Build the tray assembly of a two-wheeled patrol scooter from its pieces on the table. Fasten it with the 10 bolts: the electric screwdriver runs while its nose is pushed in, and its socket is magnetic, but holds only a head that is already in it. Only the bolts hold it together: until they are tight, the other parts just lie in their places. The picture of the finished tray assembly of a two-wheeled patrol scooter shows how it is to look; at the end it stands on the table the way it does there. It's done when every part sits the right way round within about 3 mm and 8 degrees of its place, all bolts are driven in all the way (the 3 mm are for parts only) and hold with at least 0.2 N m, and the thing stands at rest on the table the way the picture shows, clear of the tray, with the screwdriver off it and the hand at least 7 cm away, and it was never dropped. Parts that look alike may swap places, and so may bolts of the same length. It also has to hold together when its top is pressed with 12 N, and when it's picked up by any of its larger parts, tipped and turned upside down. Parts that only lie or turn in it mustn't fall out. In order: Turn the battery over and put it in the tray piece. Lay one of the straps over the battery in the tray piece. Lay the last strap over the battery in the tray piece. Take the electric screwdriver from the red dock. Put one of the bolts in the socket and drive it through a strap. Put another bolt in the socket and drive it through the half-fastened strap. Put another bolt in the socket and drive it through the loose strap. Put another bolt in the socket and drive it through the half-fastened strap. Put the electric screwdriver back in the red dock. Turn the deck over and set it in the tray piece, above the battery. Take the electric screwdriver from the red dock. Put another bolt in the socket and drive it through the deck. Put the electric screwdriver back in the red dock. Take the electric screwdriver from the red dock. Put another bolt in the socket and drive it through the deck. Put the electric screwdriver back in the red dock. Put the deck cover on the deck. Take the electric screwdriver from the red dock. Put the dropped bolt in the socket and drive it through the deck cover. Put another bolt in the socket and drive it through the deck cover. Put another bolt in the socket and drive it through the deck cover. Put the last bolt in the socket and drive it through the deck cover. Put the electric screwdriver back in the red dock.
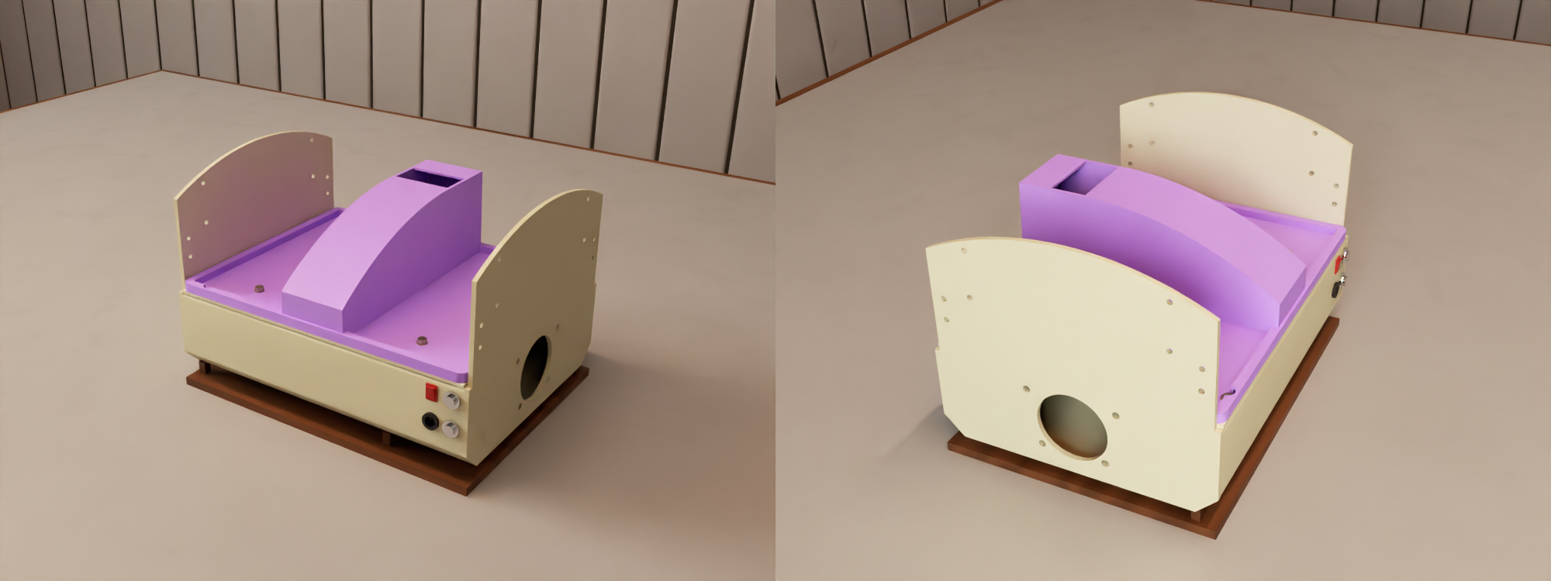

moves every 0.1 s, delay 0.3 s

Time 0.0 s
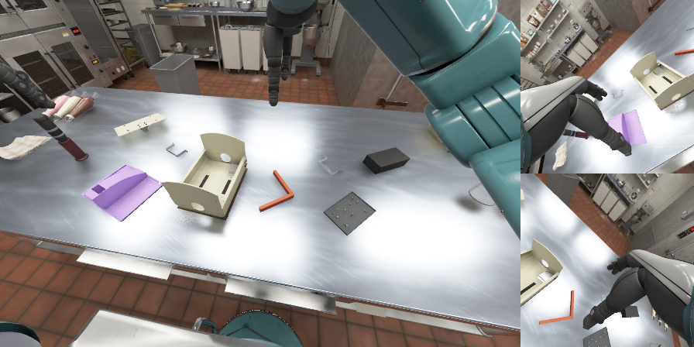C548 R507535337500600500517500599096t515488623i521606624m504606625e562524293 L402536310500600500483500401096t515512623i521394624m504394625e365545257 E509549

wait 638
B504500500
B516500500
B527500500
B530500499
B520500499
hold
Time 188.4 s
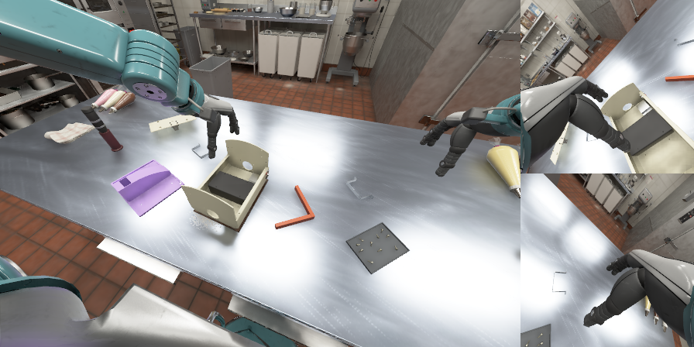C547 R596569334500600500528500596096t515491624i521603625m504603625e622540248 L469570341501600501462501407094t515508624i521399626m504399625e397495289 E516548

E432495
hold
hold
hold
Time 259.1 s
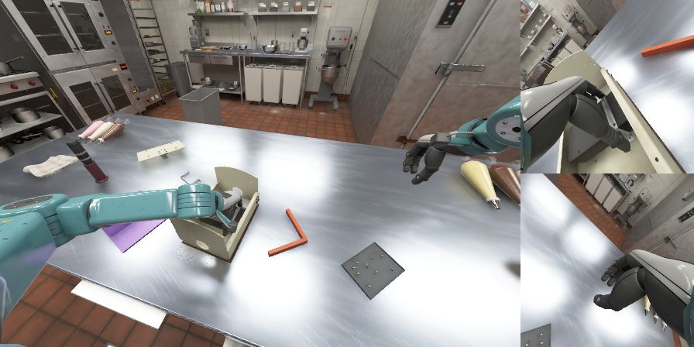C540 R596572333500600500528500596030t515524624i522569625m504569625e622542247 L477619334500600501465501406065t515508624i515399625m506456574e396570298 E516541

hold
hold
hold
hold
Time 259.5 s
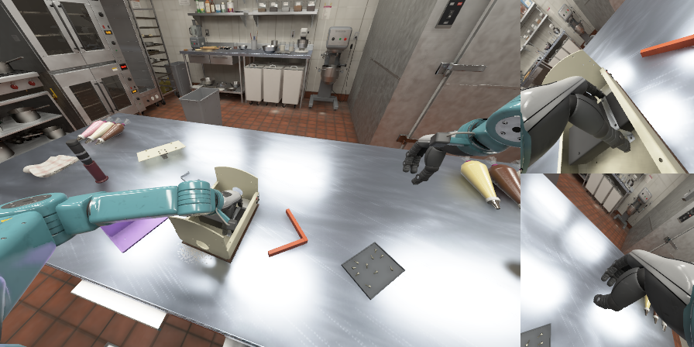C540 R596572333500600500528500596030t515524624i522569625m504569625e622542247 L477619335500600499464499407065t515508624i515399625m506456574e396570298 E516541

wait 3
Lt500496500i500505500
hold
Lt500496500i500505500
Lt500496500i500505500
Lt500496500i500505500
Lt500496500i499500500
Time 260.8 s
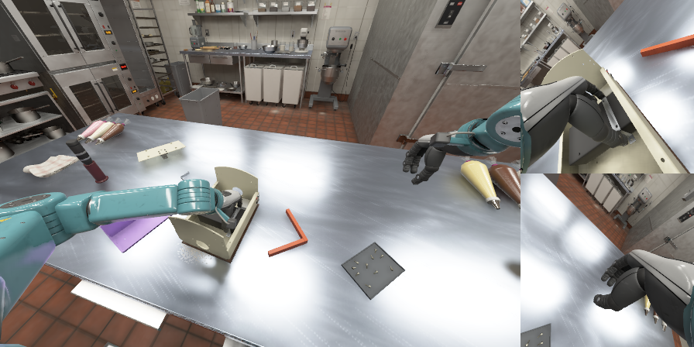C540 R596572333500600500528500596030t515524624i522569625m504569625e622542247 L477619335500600499464499407052t515499625i515407625m506456574e395570298 E516541

Lt500494500i500509501m500500497
hold
Lt500492500i500508500m500500497
Lm500500497
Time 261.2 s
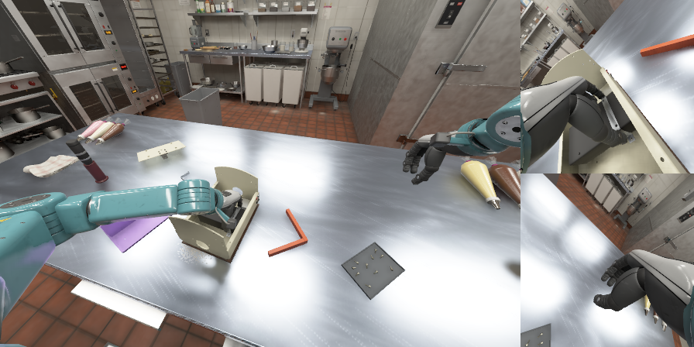C540 R596572333500600500528500596030t515524624i522569625m504569625e622542247 L477619335500600499464499407051t515497625i515406625m506456574e396570298 E516541

Lm500500497
Lm500500497
Li501508501m500500497
Lm500500497
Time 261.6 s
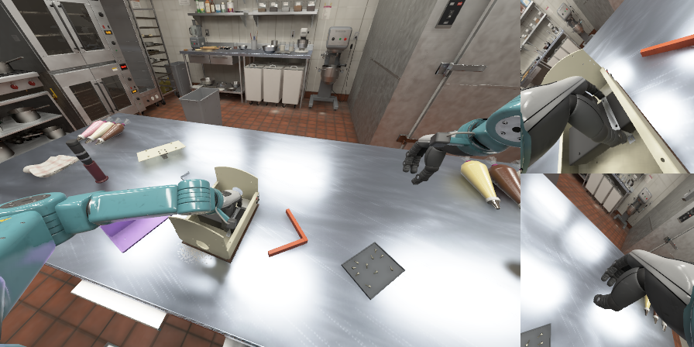C540 R596572333500600500528500596030t515524624i522569625m504569625e622542247 L477619335500600499464499407049t515497624i515408625m506456570e396570298 E516541

Lm500500497
Lm500500497
L501496500m500499498
L501493500m500499498
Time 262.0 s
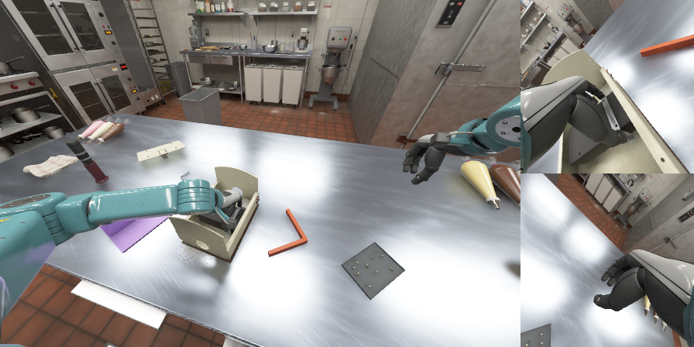C540 R596572333500600500528500596030t515524624i522569625m504569625e622542247 L477619335500600499464499407049t515497624i515408625m506456566e396570298 E516541

L500495500
hold
hold
hold
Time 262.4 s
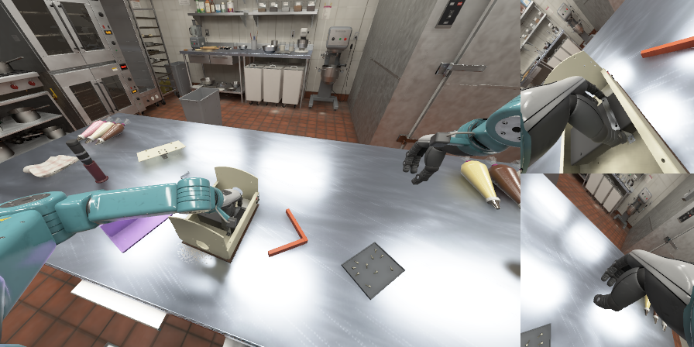C540 R596572333500600500528500596030t515524624i522569625m504569625e622542247 L477618335500600499464499407050t515497624i515408625m506455563e396569298 E516541

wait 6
Lt501492501
hold
hold
hold
hold
Lt500492500
hold
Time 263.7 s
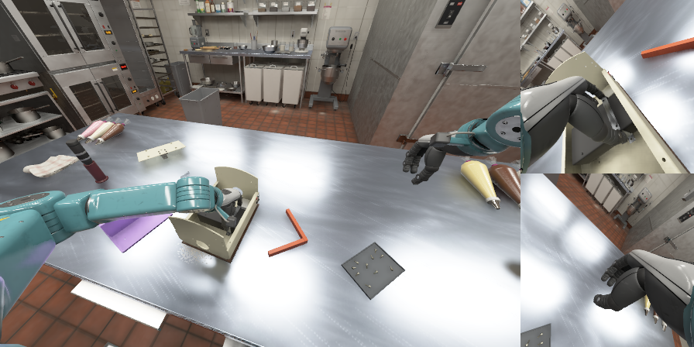C540 R596572333500600500528500596030t515524624i522569625m504569625e622542247 L477617335500600499464499407050t516497625i515408625m506455563e396569298 E516541

hold
hold
hold
hold
hold
hold
hold
hold
hold
hold
hold
hold
hold
hold
hold
hold
hold
Li500508501
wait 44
Lt499492500
hold
hold
Lt500492500
Lt501492500
hold
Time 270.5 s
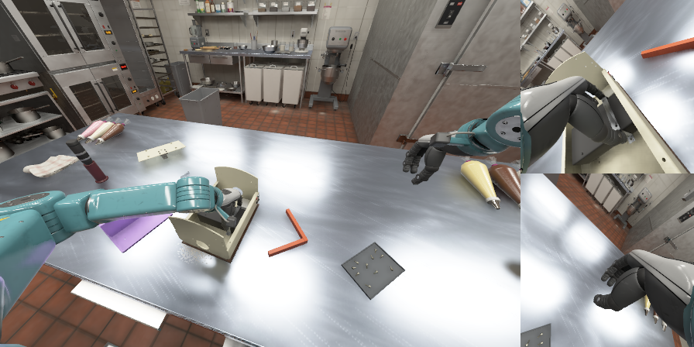C540 R596572333500600500528500596030t515524624i522569625m504569625e622542247 L477617335500600499464499407050t515496624i515408626m506455563e396569298 E516541

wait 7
L500501501
L501502501500500499500
L501502501
L500502501500499499500
L499502501500499499500
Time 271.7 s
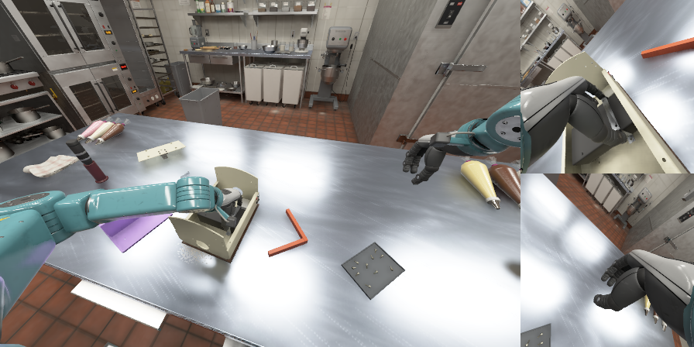C540 R596572333500600500528500596030t515524624i522569625m504569625e622542247 L477618335500600499464499407050t515497624i515408626m506455563e396569298 E516541

L499503500
hold
L500503500
L500503501
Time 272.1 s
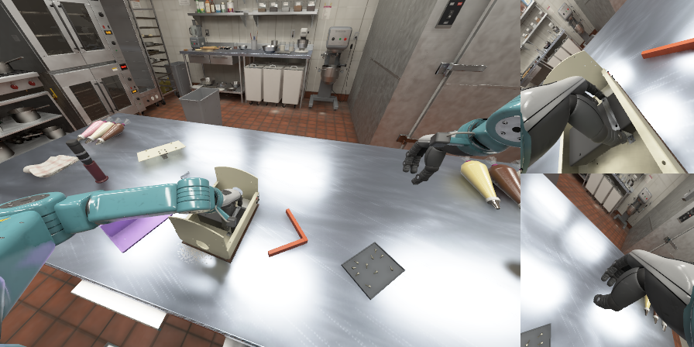C540 R596572333500600500528500596030t515524624i522569625m504569625e622542247 L477618336502600498464499407050t515497624i515408626m506455563e395570298 E516541

L500503501
L500500500
Lt500492500i500507500
Li500507500
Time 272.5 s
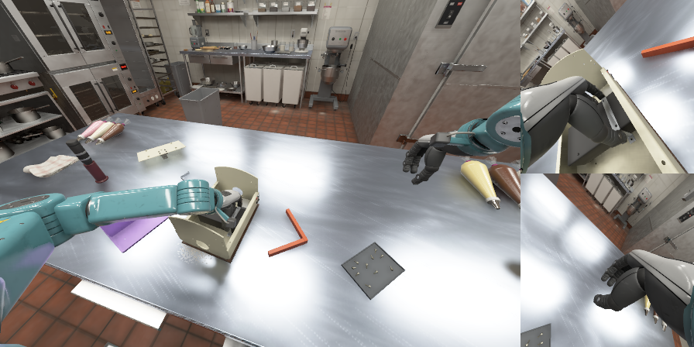C540 R596572333500600500528500596030t515524624i522569625m504569625e622542247 L477619336502600499464499407050t515497624i515408626m506455563e395570298 E516541

Li500507500
Lt500493500
hold
hold
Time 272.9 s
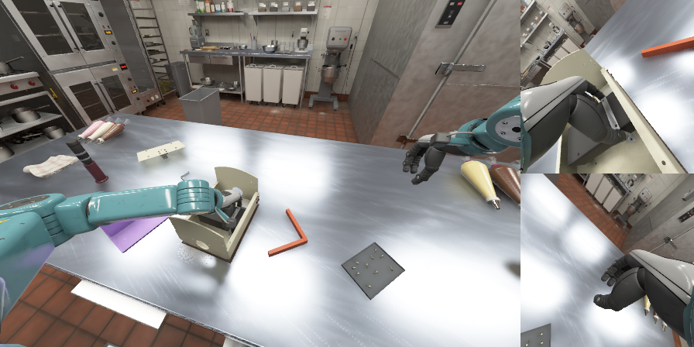C540 R596572333500600500528500596030t515524624i522569625m504569625e622542247 L477619336502600498464499407045t515494624i515412626m506455563e395570298 E516541

hold
Lt500496500i500504500
Lt500499500i500501500
Lt500501500i500499500
Lt500502500i500499500
Lt500502500i500498500
Lt500503500i500497500
Lt500509500i500492500m500501504
Lt500511500i500490499m500502507
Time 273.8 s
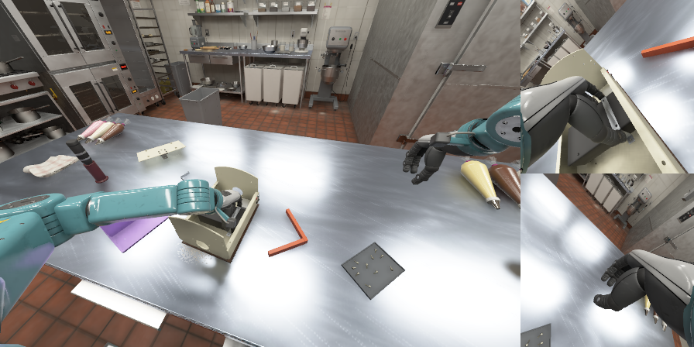C540 R596572333500600500528500596030t515524624i522569625m504569625e622542247 L477619336502600498464499407048t515496624i515410626m506455563e395570298 E516541

Lm500501508
Lm500500506
Lm500499505
hold
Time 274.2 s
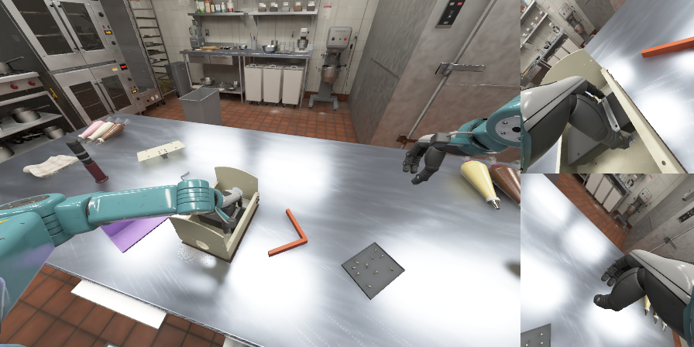C540 R596572333500600500528500596030t515524624i522569625m504569625e622542247 L477619336502600499464499407062t515506624i515401625m506457568e395570298 E516541

Lm500500502
hold
hold
hold
hold
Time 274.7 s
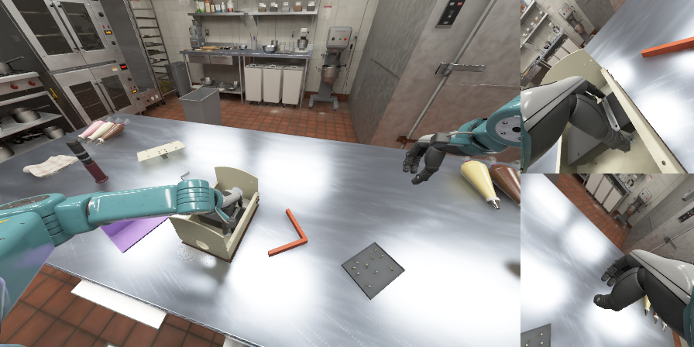C540 R596572333500600500528500596030t515524624i522569625m504569625e622542247 L477619336502600498464499407065t515508624i515399625m506457574e395570298 E516541

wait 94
L500500500500500501500
L500500500500501502500
L501500500
L501500500500500502500
hold
hold
hold
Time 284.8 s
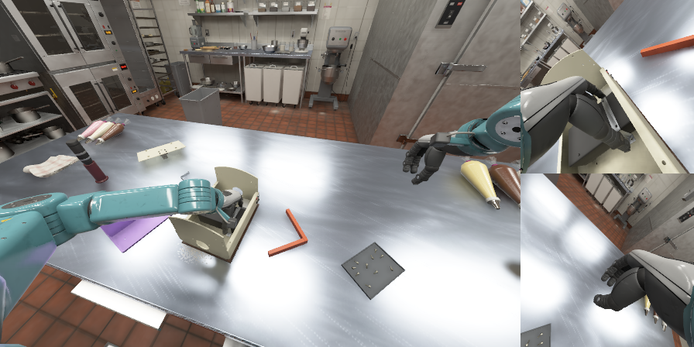C540 R596572333500600500528500596030t515524624i522569625m504569625e622542247 L477619336500600498464499407065t515508624i515399625m506457574e396570298 E516541

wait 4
Lt500499500i500501500
Lt500495500i500507500
Lt500495500i500507501
Lt500495500i500506500
Lt500495500i500506500
Lt500495500
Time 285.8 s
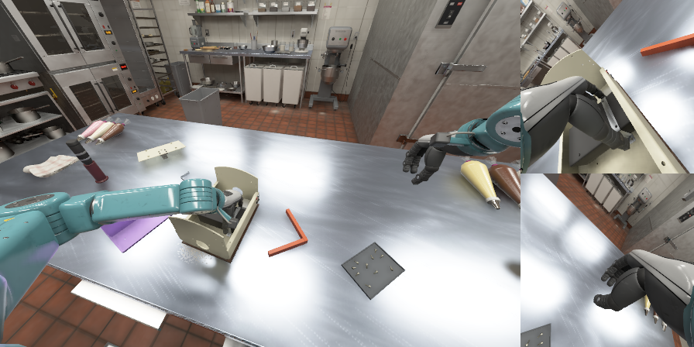C540 R596572333500600500528500596030t515524624i522569625m504569625e622542247 L477619336499600499464498407059t515504624i515404625m506457574e396570298 E516541

Lt500495500i501500500
Lt500498500i500503500
Lt500495501i500508501m500500498
Lt500493501i500511501m500500497
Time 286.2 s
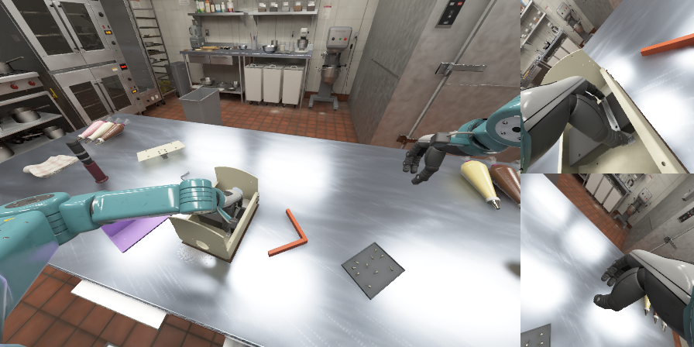C540 R596572333500600500528500596030t515524624i522569625m504569625e622542247 L477619336499600499464498407051t515499624i515409625m506457574e396570298 E516541

Lm500500497
Lt500492500m500500497
Lm500500497
Lm500500497
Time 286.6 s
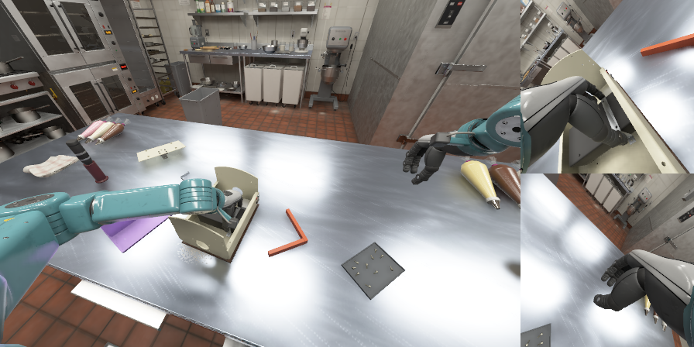C540 R596572333500600500528500596030t515524624i522569625m504569625e622542247 L477619336499600499464498407050t515499625i515410625m506456573e396570298 E516541

Lm500500497
Lm500500497
Lm500500497
Lm500500497
hold
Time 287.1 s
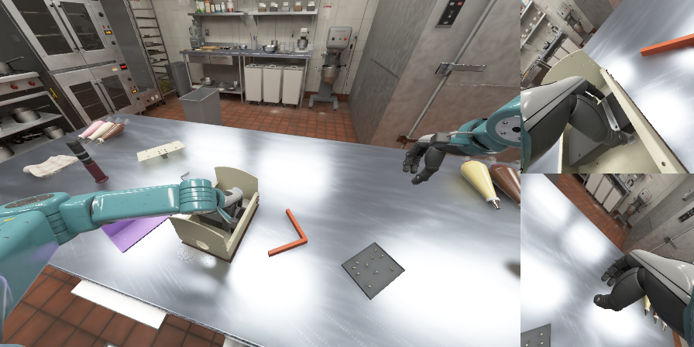C540 R596572333500600500528500596030t515524624i522569625m504569625e622542247 L477619336499600499464498407050t515498624i515410626m506456568e396570298 E516541

Lm500499498
hold
Lm500499499
L500499499t501492501
L500496499
